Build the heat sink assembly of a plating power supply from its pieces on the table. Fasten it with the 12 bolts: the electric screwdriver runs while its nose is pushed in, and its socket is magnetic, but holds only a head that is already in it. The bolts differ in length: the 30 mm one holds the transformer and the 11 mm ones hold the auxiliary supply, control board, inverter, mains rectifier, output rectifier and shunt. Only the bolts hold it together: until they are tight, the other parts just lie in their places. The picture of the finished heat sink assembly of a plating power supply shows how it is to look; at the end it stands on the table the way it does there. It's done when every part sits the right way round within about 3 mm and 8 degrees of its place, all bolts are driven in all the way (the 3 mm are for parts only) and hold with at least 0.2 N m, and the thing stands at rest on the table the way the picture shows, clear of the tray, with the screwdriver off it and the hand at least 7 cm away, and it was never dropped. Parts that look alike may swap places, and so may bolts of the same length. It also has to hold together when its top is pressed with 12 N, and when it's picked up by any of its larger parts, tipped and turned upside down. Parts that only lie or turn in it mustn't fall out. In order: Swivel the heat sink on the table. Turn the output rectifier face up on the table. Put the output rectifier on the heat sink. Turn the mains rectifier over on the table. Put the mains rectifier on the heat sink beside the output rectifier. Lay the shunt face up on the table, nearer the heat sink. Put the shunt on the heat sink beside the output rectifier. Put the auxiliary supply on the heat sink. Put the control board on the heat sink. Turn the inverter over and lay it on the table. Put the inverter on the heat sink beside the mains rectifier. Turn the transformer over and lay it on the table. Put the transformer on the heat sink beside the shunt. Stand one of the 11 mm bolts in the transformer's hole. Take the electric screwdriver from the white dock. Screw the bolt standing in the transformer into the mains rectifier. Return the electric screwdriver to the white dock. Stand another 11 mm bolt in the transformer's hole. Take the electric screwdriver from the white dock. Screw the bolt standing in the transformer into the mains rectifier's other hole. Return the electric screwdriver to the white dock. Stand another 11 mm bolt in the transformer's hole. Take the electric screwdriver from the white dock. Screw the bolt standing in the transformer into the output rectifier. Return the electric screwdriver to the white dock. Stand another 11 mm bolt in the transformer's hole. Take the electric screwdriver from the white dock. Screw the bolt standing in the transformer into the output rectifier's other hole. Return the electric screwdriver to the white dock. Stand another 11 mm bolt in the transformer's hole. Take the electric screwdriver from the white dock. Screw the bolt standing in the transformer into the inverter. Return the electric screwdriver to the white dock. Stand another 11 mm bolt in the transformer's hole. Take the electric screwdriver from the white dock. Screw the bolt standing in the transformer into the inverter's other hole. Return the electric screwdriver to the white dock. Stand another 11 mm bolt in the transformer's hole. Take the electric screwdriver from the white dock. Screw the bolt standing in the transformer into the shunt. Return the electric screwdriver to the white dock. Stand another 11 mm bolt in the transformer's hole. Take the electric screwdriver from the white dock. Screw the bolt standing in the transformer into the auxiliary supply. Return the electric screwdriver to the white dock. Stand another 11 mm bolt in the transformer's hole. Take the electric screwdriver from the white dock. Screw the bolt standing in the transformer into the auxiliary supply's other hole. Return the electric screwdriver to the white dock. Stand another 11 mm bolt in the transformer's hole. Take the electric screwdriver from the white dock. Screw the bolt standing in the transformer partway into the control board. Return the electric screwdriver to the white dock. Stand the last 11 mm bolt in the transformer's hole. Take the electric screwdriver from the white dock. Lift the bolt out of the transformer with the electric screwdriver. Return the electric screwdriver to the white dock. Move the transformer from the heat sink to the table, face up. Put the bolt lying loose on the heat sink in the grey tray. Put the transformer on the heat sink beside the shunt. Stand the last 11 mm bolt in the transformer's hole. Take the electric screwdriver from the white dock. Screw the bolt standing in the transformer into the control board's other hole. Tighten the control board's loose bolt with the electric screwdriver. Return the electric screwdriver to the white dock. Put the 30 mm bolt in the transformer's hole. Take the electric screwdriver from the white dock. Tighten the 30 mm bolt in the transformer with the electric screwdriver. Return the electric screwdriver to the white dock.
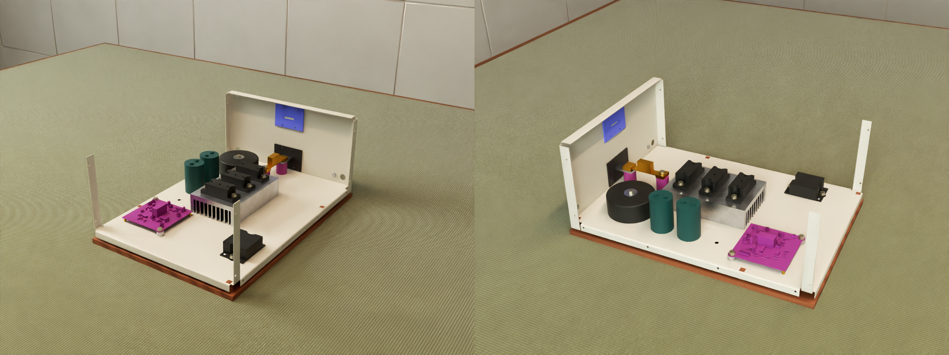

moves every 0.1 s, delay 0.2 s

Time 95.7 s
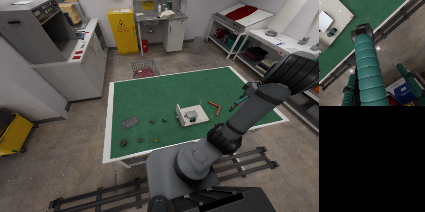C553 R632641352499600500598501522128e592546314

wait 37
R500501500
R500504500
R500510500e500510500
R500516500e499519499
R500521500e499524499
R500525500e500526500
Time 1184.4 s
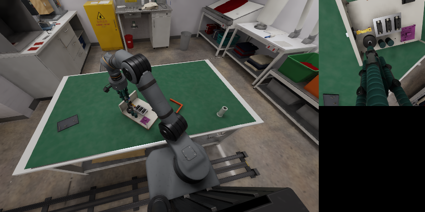C553 R440649381502600501600498495031e480559341

hold
hold
R500500499
hold
R500501500
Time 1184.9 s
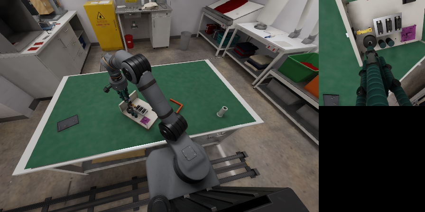C553 R440650381502600501600498495031e480560342

hold
R500499500
hold
hold
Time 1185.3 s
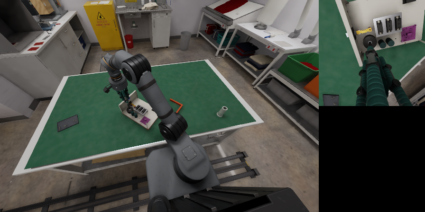C553 R440650381502600501600499495031e480560342

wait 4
R501501500
R501504500
R500505500
R500504500
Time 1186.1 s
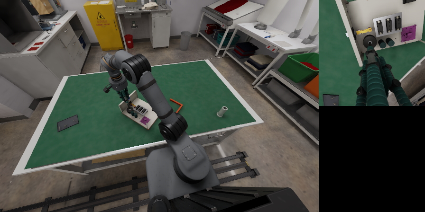C553 R440650381501600501600499495031e480560342

hold
hold
hold
hold
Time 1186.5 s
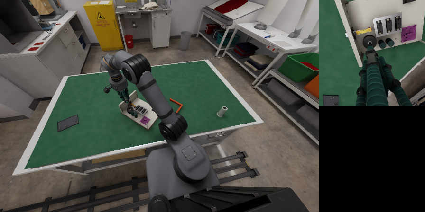C553 R440651381502600501600499495031e480560342

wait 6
R500501500
R500499500
R500498500
R499495500
R498492500
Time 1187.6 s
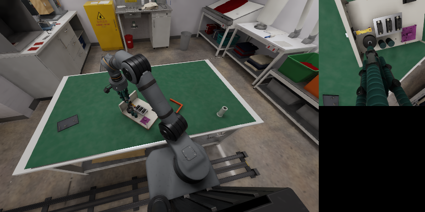C553 R440651381502600501600499495031e480560342

R500490501
R503487504
R509486508
R515487514
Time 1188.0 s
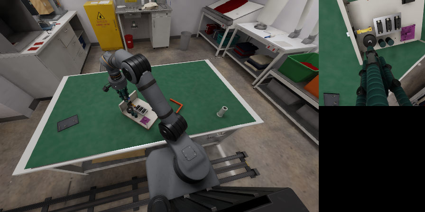C553 R440647381502600501600498495031e480559341

R517491516
R516496515
R513501511
R508503507
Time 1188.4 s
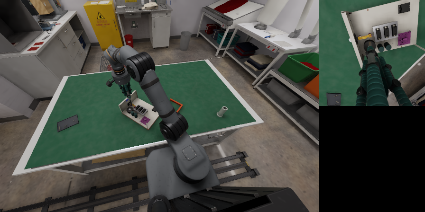C553 R446643387501600501600499495031e484559343

hold
R500500500
hold
hold
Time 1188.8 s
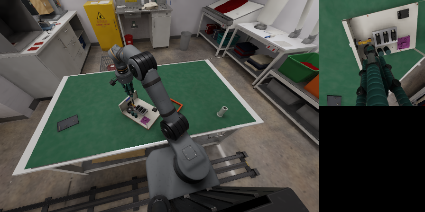C553 R449644390501600501600499495031e486559345

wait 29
R500500500
R501500500
R501501500
R501502501
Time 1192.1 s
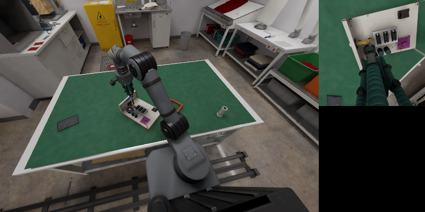C553 R449644390501600501600499495031e486559345

R502503501
R502503501
R501503501
R501502500
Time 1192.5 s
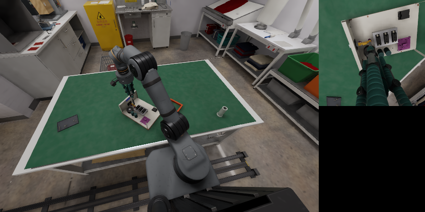C553 R449646390502600501600498495030e486559346

R501501500
R500500500
R500500500
R500500500
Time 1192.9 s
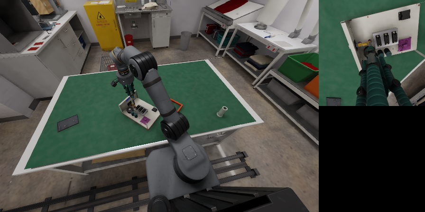C553 R450647390501600501600499495030e486559346

R500501499
hold
R500500500
hold
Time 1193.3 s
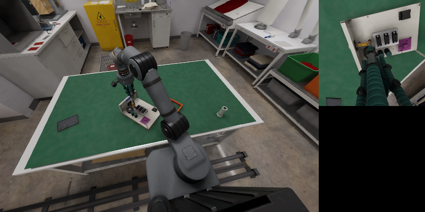C553 R449648390502600501600499495030e486560346

R501500500
R500501500
R500499500
hold
hold
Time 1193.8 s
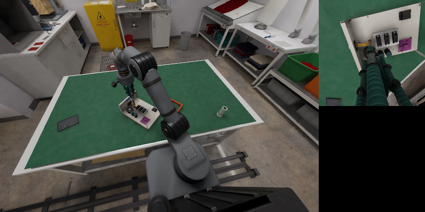C553 R449648390501600501600499495030e486560346

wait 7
R500498500
R500497500
R499498499
R499499497
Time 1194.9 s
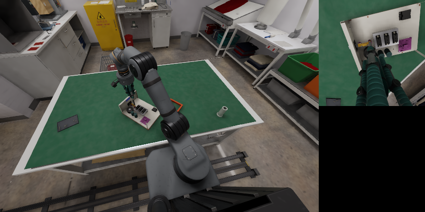C553 R449648390502600501600499495030e486560346

R499499497
hold
hold
hold
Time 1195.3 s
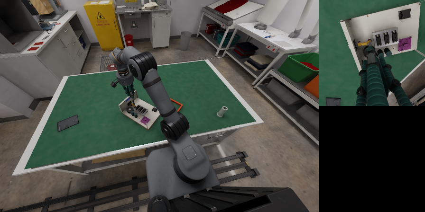C553 R449647390501600501600499495030e486559346

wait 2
R500500500
hold
R500500500
R500500500
hold
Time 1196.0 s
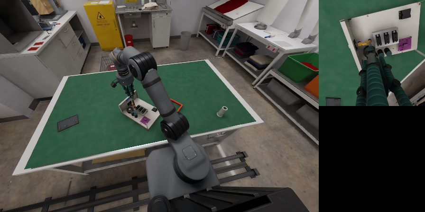C553 R449648390502600501600499495030e486560346

R501500499
R501501500
R500501500
hold
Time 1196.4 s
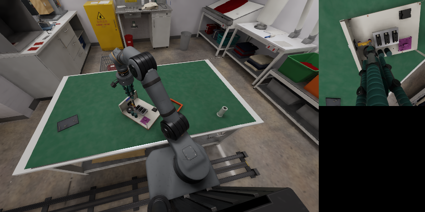C553 R449648390502600501600499495030e486560346

R500500500
hold
R500501499
hold
